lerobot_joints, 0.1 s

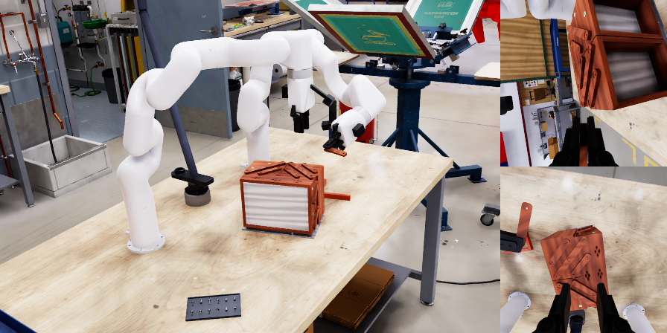R joints 23 15 22 74 -5 92 37, 469 19 381, 0 0 -100, 13 -99 0, 30. L joints -15 11 8 117 59 91 -42, 489 173 258, -21 -90 -38, 9 36 -93, 8. Camera 1299 -1315 907, -57 72 -39, 80 59 -7
{"right_j1.pos": 23.1, "right_j2.pos": 14.8, "right_j3.pos": 21.7, "right_j4.pos": 74.3, "right_j5.pos": -5.4, "right_j6.pos": 91.7, "right_j7.pos": 36.7, "right_grip.pos": 34, "left_j1.pos": -15.4, "left_j2.pos": 11.1, "left_j3.pos": 8.0, "left_j4.pos": 116.8, "left_j5.pos": 58.7, "left_j6.pos": 90.8, "left_j7.pos": -41.9, "left_grip.pos": 8}

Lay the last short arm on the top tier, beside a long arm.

{"right_j1.pos": 24.2, "right_j2.pos": 18.8, "right_j3.pos": 20.8, "right_j4.pos": 66.7, "right_j5.pos": -6.6, "right_j6.pos": 95.4, "right_j7.pos": 42.0, "right_grip.pos": 34, "left_j1.pos": -14.3, "left_j2.pos": 5.9, "left_j3.pos": 10.1, "left_j4.pos": 124.7, "left_j5.pos": 70.7, "left_j6.pos": 89.6, "left_j7.pos": -42.0, "left_grip.pos": 0}
